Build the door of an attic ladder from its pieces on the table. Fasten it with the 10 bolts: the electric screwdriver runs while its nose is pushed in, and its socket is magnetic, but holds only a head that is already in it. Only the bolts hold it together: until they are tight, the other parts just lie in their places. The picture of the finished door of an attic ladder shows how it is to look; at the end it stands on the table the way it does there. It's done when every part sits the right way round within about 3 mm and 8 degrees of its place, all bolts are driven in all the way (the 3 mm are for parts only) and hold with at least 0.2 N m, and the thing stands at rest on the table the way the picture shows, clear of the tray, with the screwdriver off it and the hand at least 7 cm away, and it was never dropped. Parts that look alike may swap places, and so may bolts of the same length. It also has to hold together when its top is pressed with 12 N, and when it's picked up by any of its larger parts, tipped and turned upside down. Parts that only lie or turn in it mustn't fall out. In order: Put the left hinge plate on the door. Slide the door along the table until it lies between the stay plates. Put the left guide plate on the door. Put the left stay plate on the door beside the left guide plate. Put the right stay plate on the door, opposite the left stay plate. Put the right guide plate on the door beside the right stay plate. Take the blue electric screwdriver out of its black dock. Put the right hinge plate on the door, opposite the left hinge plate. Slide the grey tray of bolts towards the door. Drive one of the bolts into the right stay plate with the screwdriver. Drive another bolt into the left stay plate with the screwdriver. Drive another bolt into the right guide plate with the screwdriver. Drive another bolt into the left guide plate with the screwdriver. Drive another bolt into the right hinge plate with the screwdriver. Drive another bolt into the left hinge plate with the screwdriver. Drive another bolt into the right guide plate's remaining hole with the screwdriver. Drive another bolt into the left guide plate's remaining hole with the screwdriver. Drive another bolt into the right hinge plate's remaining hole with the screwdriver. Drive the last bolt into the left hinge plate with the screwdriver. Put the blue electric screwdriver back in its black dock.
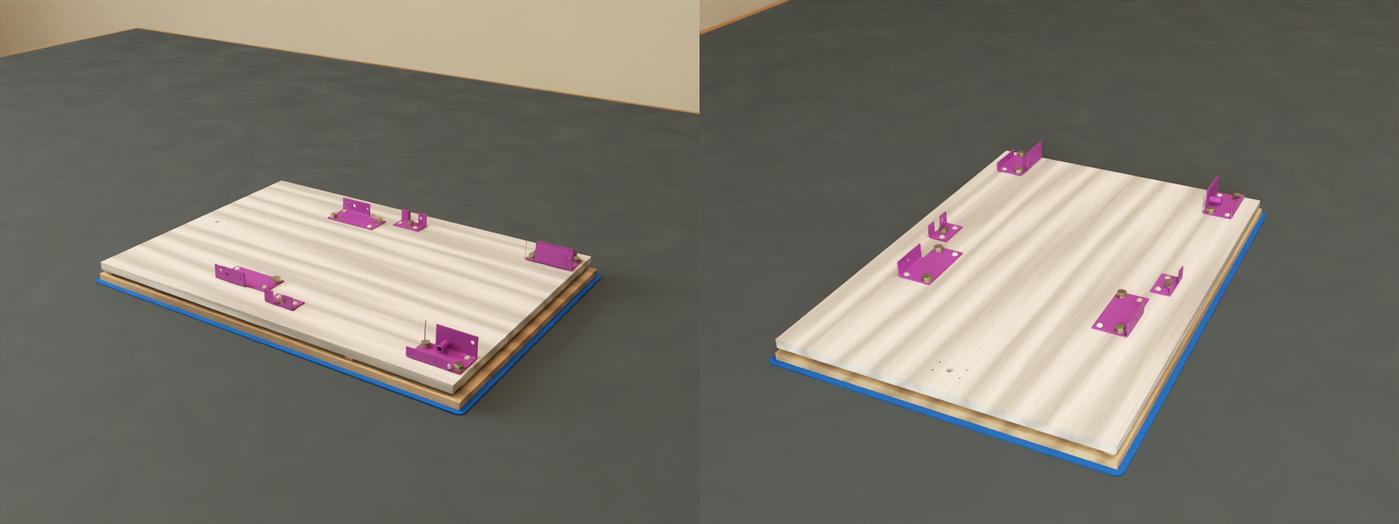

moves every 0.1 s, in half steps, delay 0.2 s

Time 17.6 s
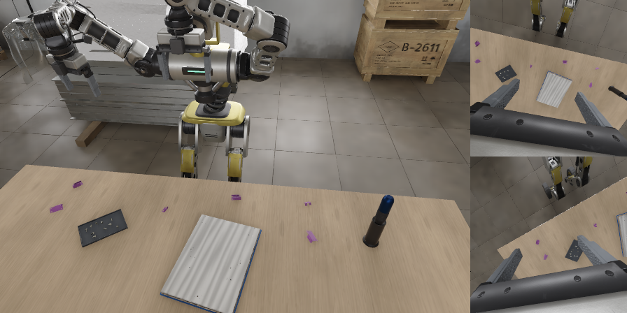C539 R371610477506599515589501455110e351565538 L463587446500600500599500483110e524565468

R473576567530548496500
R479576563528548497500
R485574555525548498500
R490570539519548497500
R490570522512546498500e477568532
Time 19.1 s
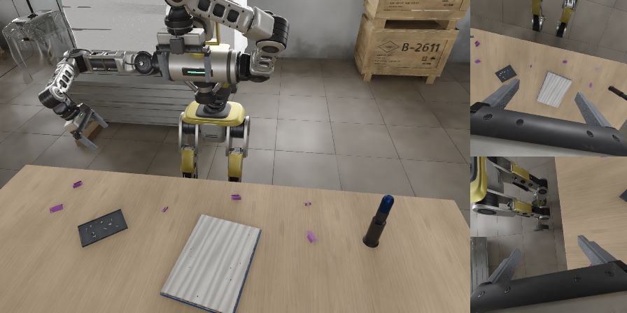C539 R366665487544588514494519402110e334614551 L463587446500600500599500483110e524565468

R550536435498516506500e503524443
R547528442497512507500
R544524445496510509500e506512446
R542520449494510508500e507500449
R539512451493508510500e509494449
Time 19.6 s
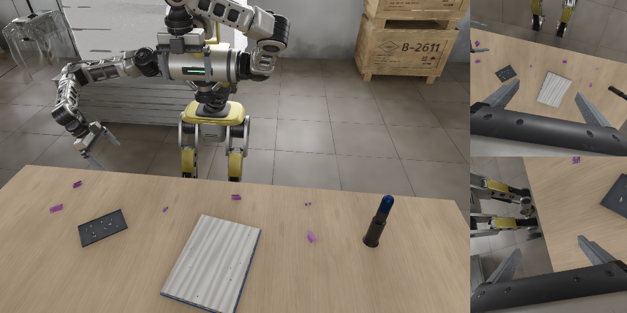C539 R377676471543590505478516404110e335623538 L463587446500600500599500483110e524565468

R534510456493506510500e510492452
R529508458493506510500e509488454
R525506463493506510500
R521502468495504511500e512486464
R518500473495504511500e510480467
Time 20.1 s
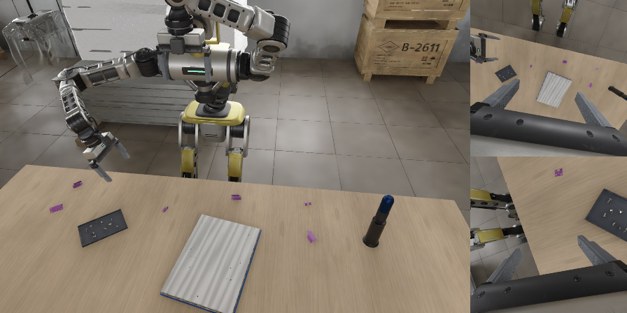C539 R387680459534594498470509405110e337622524 L463587446500600500599500484110e523565468

R514500478494504508500
R510502482495502507500e505488483
R506498485496500505500
R504500491498500506500
R502502494
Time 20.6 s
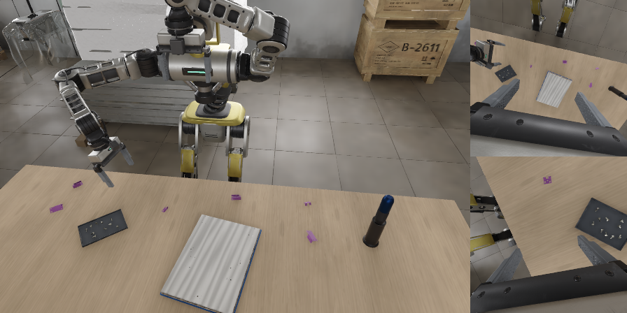C539 R391680452526596493467502406110e339618516 L463587446500600500599500483110e524565468

hold
hold
hold
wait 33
L500502500500500500496
L506518502500490500500e514500504
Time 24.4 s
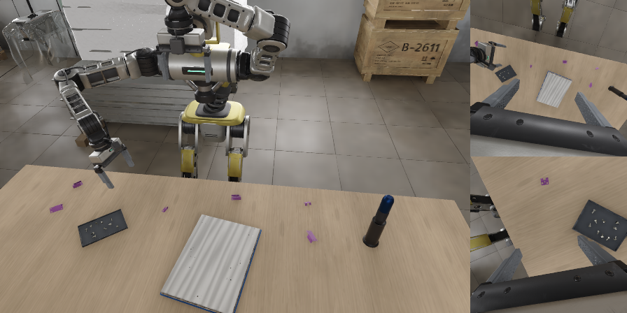C539 R392680450524597492467500406110e340618515 L463587446500600500599500483110e524565468

Re499494502 L513540506500478500492e533498510
L523564508500466500500e549494517
R500498500 L528586510500454500492e557500514
L531600514500448500500
L531604514502446501492
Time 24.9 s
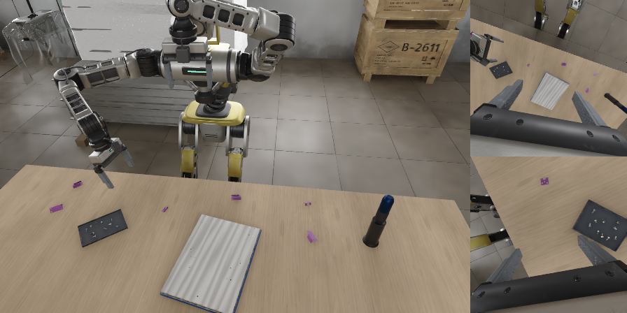C539 R392680450524597491467500406110e340617515 L466595447500600500600500498098e530564470

L533604514502444501500e549522502
L534604517500444500492
L534602517500444500500
L535602515500446500492
L535604515500446500500e530520500
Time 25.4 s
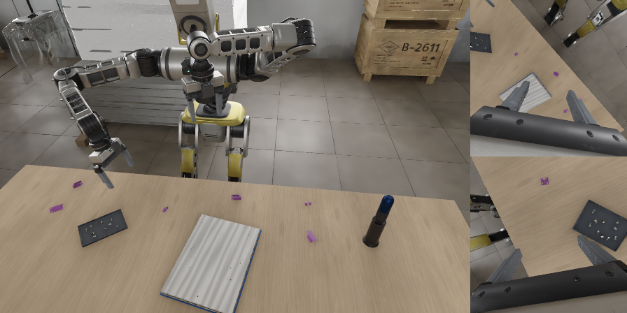C539 R392680450524597492467500406110e340617515 L474623451500600500589500546074e544569471

L533604514500444500492
L533604514500444500500
L534606513500444500492
L533606514500444500500
L534604517500446500490e522558484
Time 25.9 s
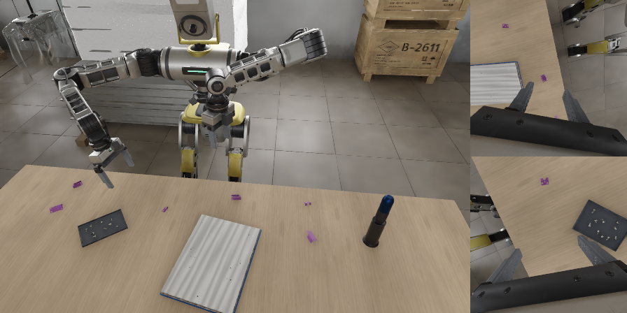C539 R392680450524597492467500406110e340617515 L483651455500600500555500584058e551576470

L532598516500448500500e528574482
L529592513500450500500e526578485
L522572510498460499500e521564492
L517552507498472499500e519552497
L507526503500486500500
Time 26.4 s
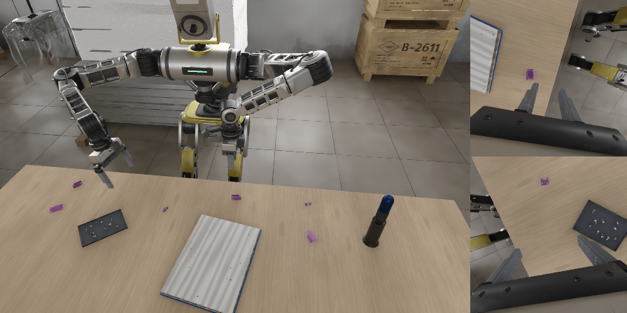C539 R392680450524597492467500406110e340617515 L492678459500600501509499600040e557592465

L504510502
hold
hold
hold
hold
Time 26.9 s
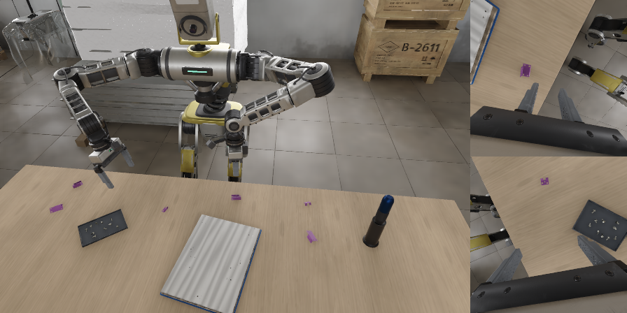C539 R392680450524597492467500406110e340617515 L494685460500600501496499600040e559599465

hold
L499500497
L499506487
L501514472
L503522453
L502530440500498500500
L502536440
L502538451
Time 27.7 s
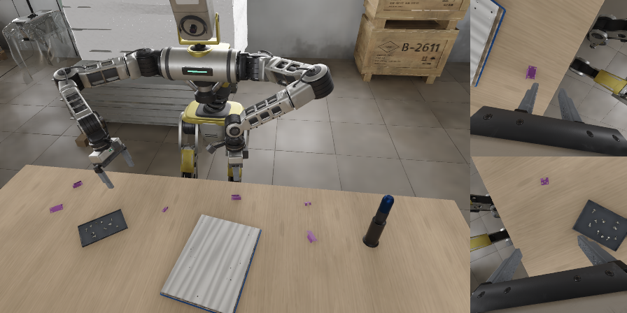C539 R392680450524597492467500406110e340617515 L494688454500600501496499600040e558600464

L502534466
L501528478497500501500
L502516490
hold
L500500500
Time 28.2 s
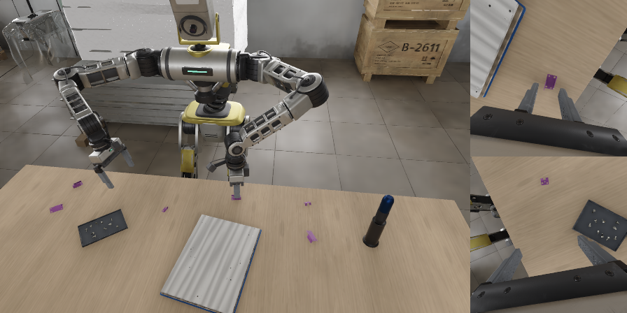C539 R392680450524597492467500406110e340617515 L495697443500600500496500600040e554606461

hold
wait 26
L500500500500500500474
L499510497500502500500
L496520494500504500500
L496526494
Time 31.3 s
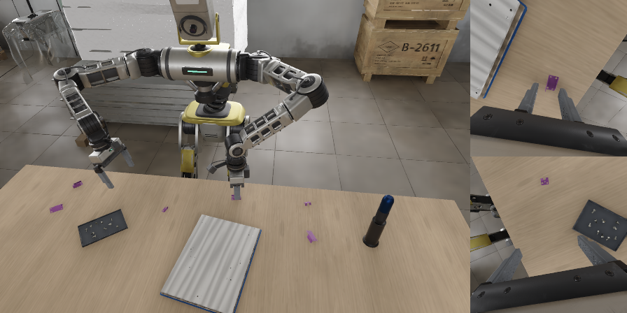C539 R392680450524597492467500406110e340617515 L495697442500600500495500600028e554606461

L497524497
L498516499
L500506500
hold
hold
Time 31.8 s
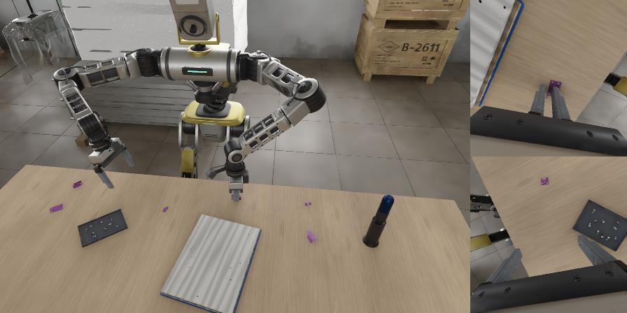C539 R392680450524597492467500406110e340617515 L494703441500600500497500600014e552609460

L500500500500502500486
hold
hold
hold
hold
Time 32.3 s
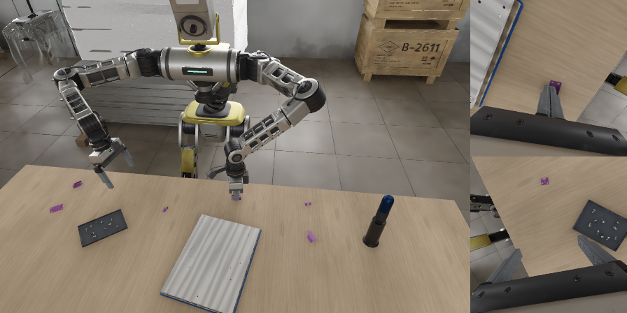C539 R392680450524597492467500406110e340617515 L494703441500600500498500600000e552609460

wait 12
L500486500
L500464500
L493444495500496500500e502468505
L486436487500492500500
L471452468501464498500
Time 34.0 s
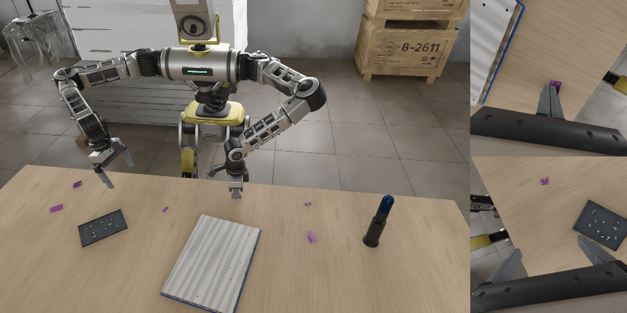C539 R392680450524597492467500406110e340617515 L494699441500600500498500600000e553608460

L454480445501426498500
L444502434500404500500
L440506432500398500500e426510470
L441506435500402500500
L445506437498410499500
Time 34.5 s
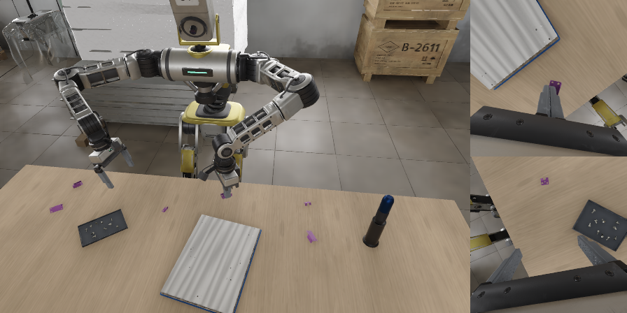C539 R392680450524597492467500406110e340617515 L485690431500600500453500588000e545604457

L456506450498430499500
L469504467497450501500
L484502482499472502500
L494500493500490500500
hold
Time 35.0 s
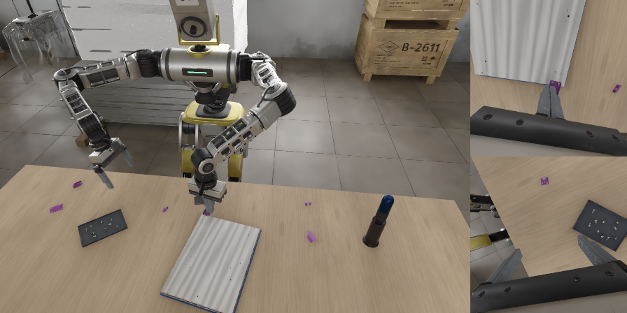C539 R392680450524597492467500406110e340617515 L472692417501600501407500536000e528608452

hold
hold
hold
hold
hold
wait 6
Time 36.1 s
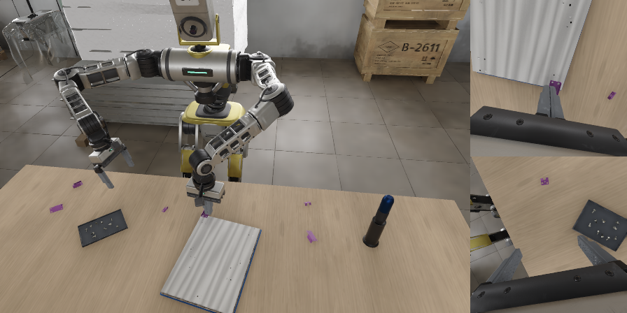C539 R392680450524597492467500406110e340617515 L471692416501600501405500531000e527608452

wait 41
L498506499
L495520496
L493530495
L496528494
L497520497
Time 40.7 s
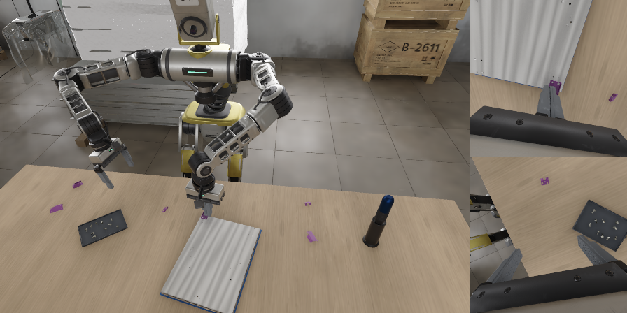C539 R392680450524597492467500406110e340617515 L471694416501600501405501531000e526609451

L498514499
L500508500
L501504503
hold
L502502505
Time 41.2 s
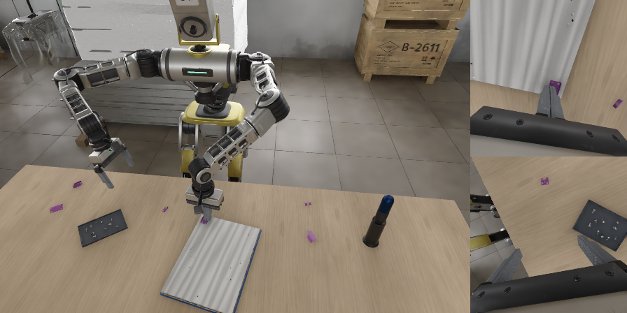C539 R392680450524597492467500406110e340617515 L470699415501600501405500531000e524613451

L502504505500500500500
hold
L500506504
L499508502
L500510500
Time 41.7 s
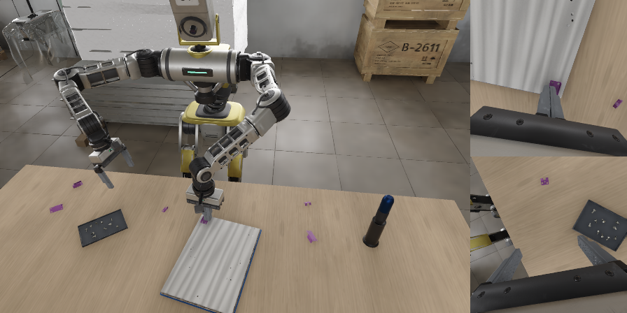C539 R392680450524597492467500406110e340617515 L470699415500600499405500531000e524612451

hold
hold
L499506502
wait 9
R508502492497502501492 L499506502502500501514
R521504481497502503500 L499504502502500501508
R540508467495500507484 L499500502501500498508
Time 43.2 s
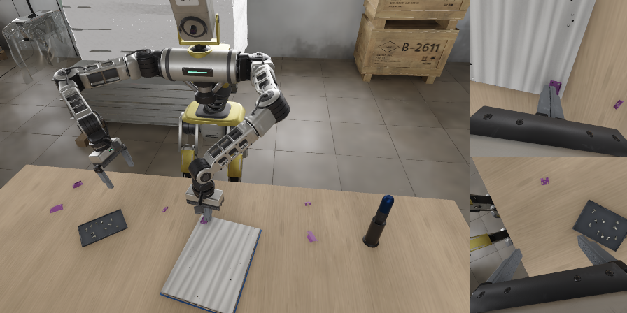C539 R392680450524597492467500406110e340617515 L470699415500600500405500531000e524613451

R557512450491500511500
R569514443488502512485 L500498500500500500500
R575514437488502512500e559500421
R576514435487502514484 L501492498500498500500
R574512434487502514500 L502474496500496500500
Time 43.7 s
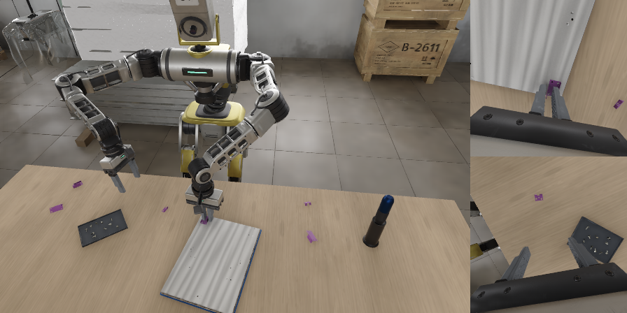C539 R403682440517597485466492406074e347619502 L470699415501600500405501531013e524613451

R572516435487502514485 L515466487497482501500
R573516433487500514500 L539474467494456504500
R573516433487500514485 L560488448491432505496
R575516432487502514500 L571496437491418507500
R574514434487502514485 L575496432492412509500
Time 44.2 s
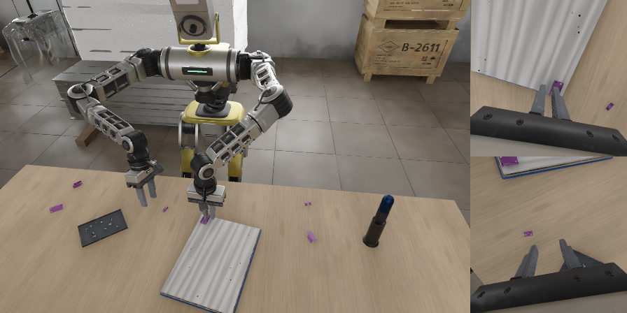C539 R423686423504597475467478408043e367620482 L473694412500600498401500516013e527609452

R574514434485502513500 L580496432491410511500
R571514437485500513487 L580496432492408514492
R566516444488500512500 L575498432494410515500e517506505
R552518455492500509500 L571500433493414517500
R532522472 L567502437494422515500
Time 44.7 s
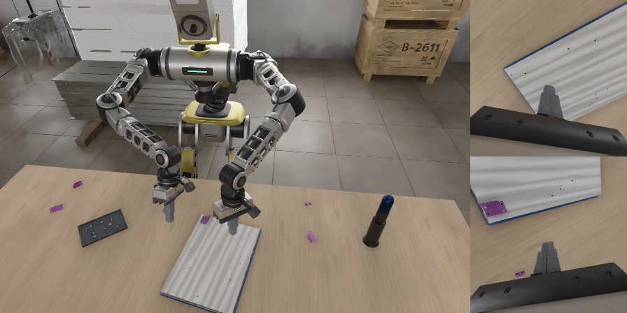C539 R442690405492593464469464412000e395623472 L493692394496599489420490441000e536610453

R513522486 L555508450495442511500
R503512493497500501500 L532518471498470506500
R501504498 L515522487
L504514495
hold
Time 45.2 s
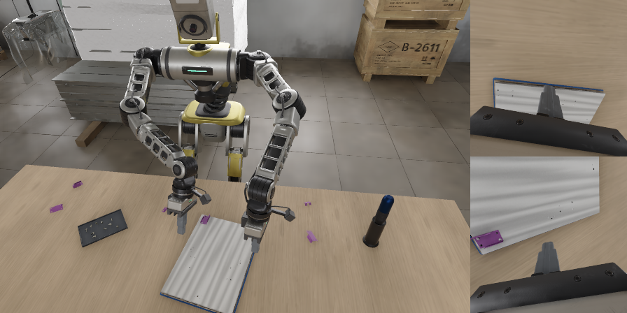C539 R450695398487591461471459414000e410627471 L509694380493598481469480407000e537615453

hold
hold
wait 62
R503510499 L499510502
R506524501503500499500 L497522503
R508530501 L497528503499500502500
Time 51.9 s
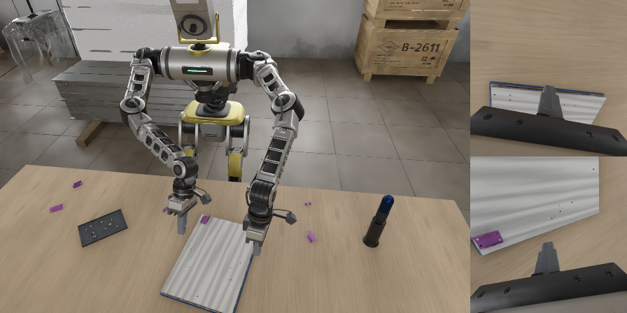C539 R450695398487591460471458414000e410627471 L509696379493598481469480407000e536617453

R504526500 L497524503
R504522500 L499522502
R502520501 L497520501
R500512500 L499514502
R500506500 L500506500
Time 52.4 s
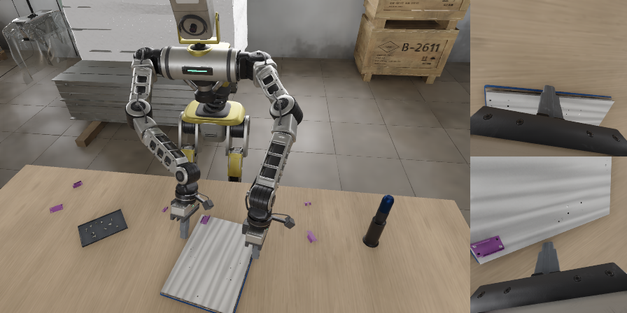C539 R452701398488591462471460413000e414630472 L508702380493598480469479407000e535620453

hold
hold
hold
R500498500
R505498498 L496500500
R511498496 L490500502
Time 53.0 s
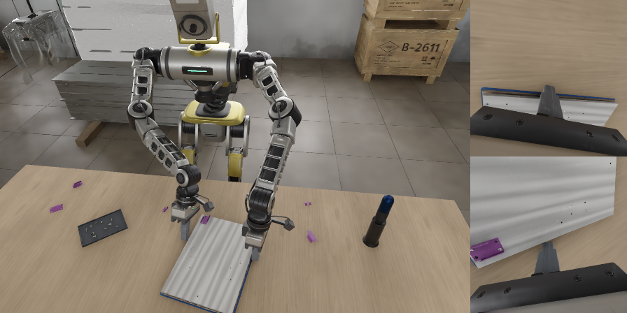C539 R452703398488591461471459413000e415631472 L508704380493598481469479407000e534622453

R515500496 L487500505
R513500495 L484500506500500500500
R518502495499500497500 L477500507
R522502494 L472500510
R526500496 L469500511
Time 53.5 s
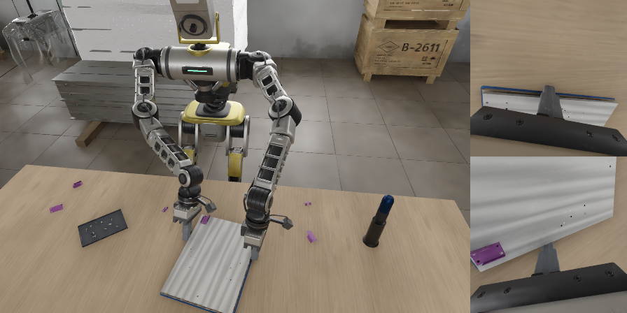C539 R453703397486592462470460413000e418632473 L508704380494598480470479407000e534621453

R528500495 L467500512
hold
hold
hold
hold
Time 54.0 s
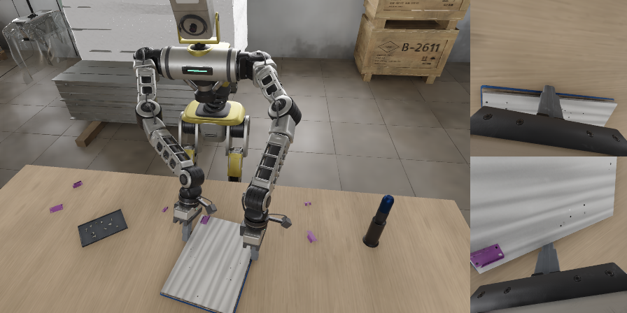C539 R453703397484592463470460414000e421632473 L508704380497598478470478407000e534620453

Le500508500
L465500511
R530494496 L465494511
R530488496 L465488511
R530482496 L465482511
R530476496 L464482513
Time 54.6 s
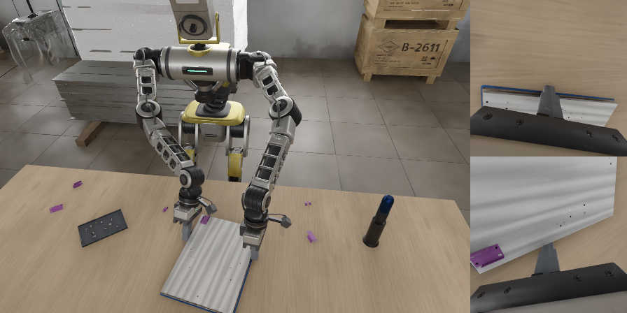C539 R453703397484592463470460413000e421632473 L508703380497598479470479407000e534621453

R533482504 L467488516
R538488512497492492500 L467492525503502508500
R540492524497490492500 L469496541501500507500
R542492538497490492500 L468496558501498507500
R545492552497488492500 L469498572502498510500
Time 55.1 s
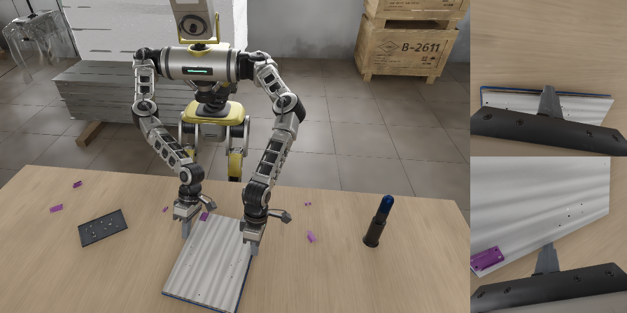C539 R453700398484591463471459413000e419630473 L508701383497598479471479407000e537618454

R546494559498486490500 L472496579502498510500
R548494569498486488500 L472496588502498510500
R549494574498486488500 L473496593502496510500
R549490574498484490500 L474498595502496512500
R549490574498484490500 L474496595502496512500
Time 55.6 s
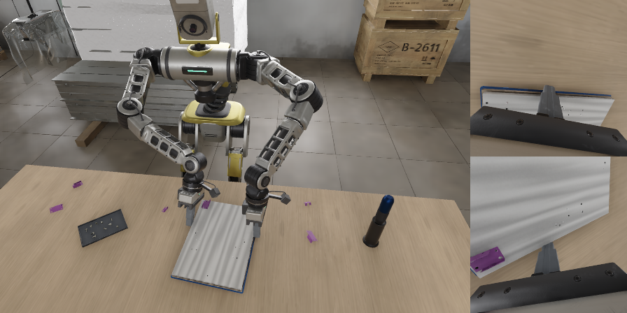C539 R455701413485591462476459412000e407628471 L511701401500598479476479405000e550610458

R547492573498484488500 L473494591502496512500
R546494570498486488500 L474494585502496512500
R545492561500486489500 L474494576502498512500
R543490551500488489500 L475494563502500512500
R540494539498490488500 L470496548502500512500
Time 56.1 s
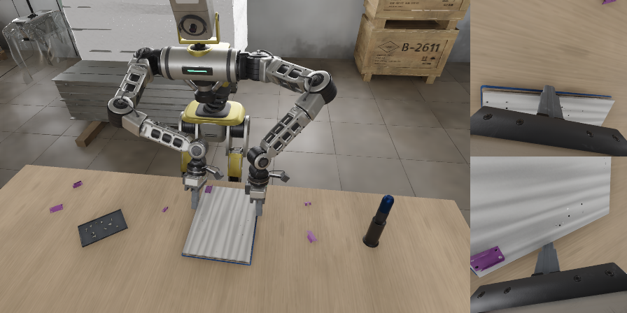C539 R457701430488591460483459411000e399627471 L514701423501598479484479403000e562606466

R538498528498490488500 L470500533
R537504516 L470506520
R535506509 L471508511
R533506504 L472508505
R533504504 L470508504
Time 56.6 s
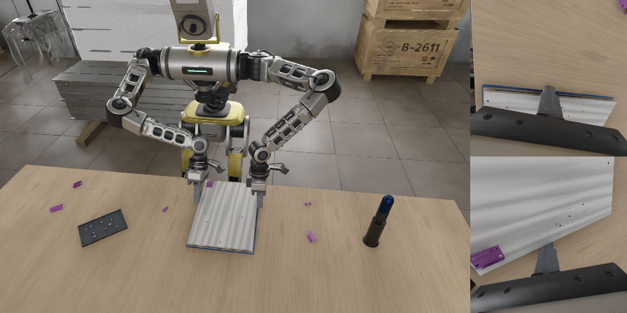C539 R458702437489591460486459410000e398627472 L515703431501598479487480403000e567607469

hold
R533502504
hold
hold
Le534604537
R531502503 L472508503
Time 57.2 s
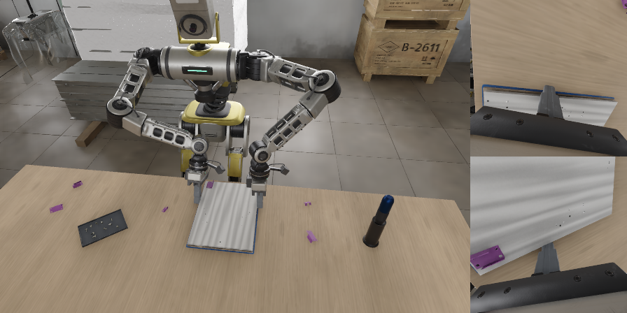C539 R458703437490591460485459410000e398628472 L515703431501598479487479403000e567608469

R501502498500500500500 L501502498500500500514e497494497
L501502498501500498505e482458481
hold
hold
hold
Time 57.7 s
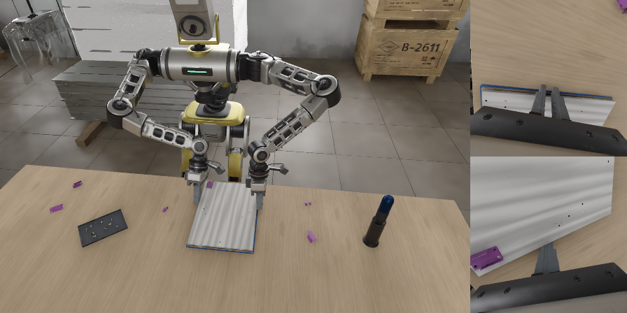C539 R458703437489591459485458410000e398628472 L515703431502598479486480403000e569612471

hold
hold
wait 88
R500500500
R490494502 L512496497
R477486503 L526486496e524508526
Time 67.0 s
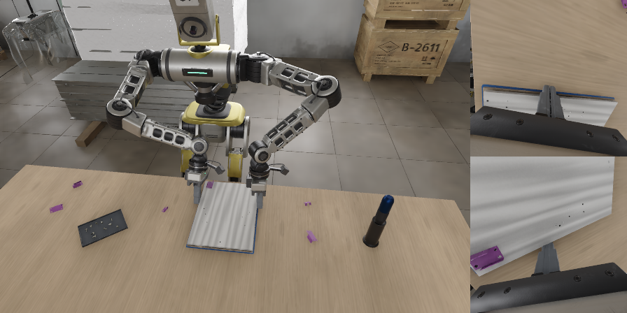C539 R458703437489591459485458410000e397629472 L515703431501598479487480403000e569613472

R471460501e466474503 L526458496498504499500
R469440502503502499514 L515436500501514498507e526484531
R444448498504510495508e442460512 L501440498502540496500
R414480497508518491510 L490468502506568492500e506494507
R395492491507522488500 L483480499504584491500
